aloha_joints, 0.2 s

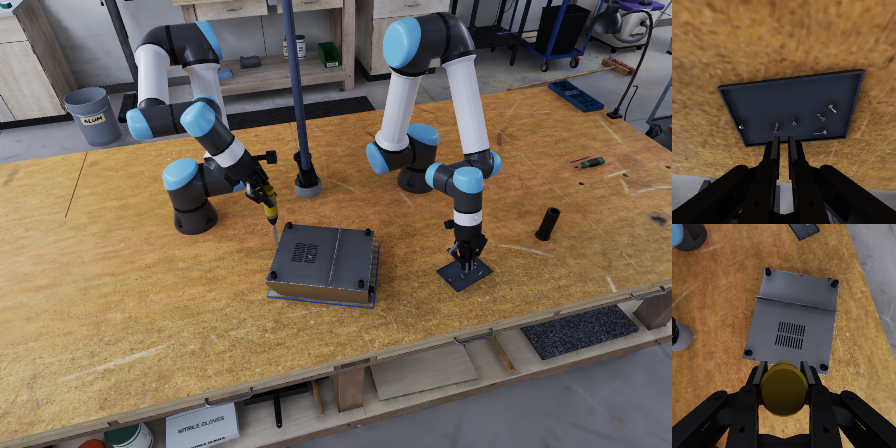R joints 2 -31 128 104 62 -75, 345 -162 284, 9 47 -88, 98 -20 0, 36. L joints -12 10 135 162 90 -1, 537 380 57, 27 6 -96, -18 98 1, 9. Camera 1235 -184 999, -71 17 -69, 25 97 -2
[-0.202, 0.180, 2.360, 2.827, 1.569, -0.020, 0.10, 0.041, -0.545, 2.231, 1.811, 1.084, -1.300, 0.42]

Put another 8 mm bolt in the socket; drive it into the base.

[-0.243, 0.163, 2.359, 2.782, 1.493, -0.297, 0.11, 0.041, -0.545, 2.228, 1.807, 1.085, -1.300, 0.31]
